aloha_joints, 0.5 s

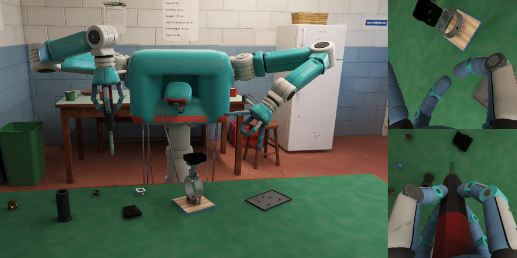R joints 85 61 -58 99 101 -102 55, 459 -237 360, 0 3 -100, 100 7 0, 21, tips 0 -16 123, 17 0 123, 0 18 123, -18 0 123. L joints 78 89 -91 130 -62 28 -137, 368 207 243, 15 -68 -71, -99 -16 -6, 9, tips 0 11 111, 96 0 108, 0 -11 111, -90 0 114. Torso joints 477. Base. Camera 1522 -62 587, -96 8 -27, 8 100 1
[1.356, 1.557, -1.591, 2.276, -1.081, 0.492, -2.398, 0.07, 0.000, 0.011, 0.111, 0.096, 0.000, 0.108, 0.000, -0.011, 0.111, -0.090, 0.000, 0.114, 1.485, 1.060, -1.016, 1.735, 1.767, -1.778, 0.954, 0.17, 0.000, -0.016, 0.123, 0.017, 0.000, 0.123, 0.000, 0.018, 0.123, -0.018, 0.000, 0.123, 0.477, 0.000, 0.000, 0.000]

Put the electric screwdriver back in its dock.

[1.349, 1.552, -1.596, 2.273, -1.087, 0.484, -2.402, 0.07, 0.000, 0.011, 0.111, 0.096, 0.000, 0.109, 0.000, -0.012, 0.112, -0.093, 0.000, 0.111, 1.341, 1.247, -1.010, 1.642, 1.711, -1.733, 0.634, 0.05, -0.001, 0.005, 0.110, -0.013, 0.004, 0.103, -0.003, -0.014, 0.101, 0.011, 0.004, 0.104, 0.480, 0.000, 0.000, 0.000]
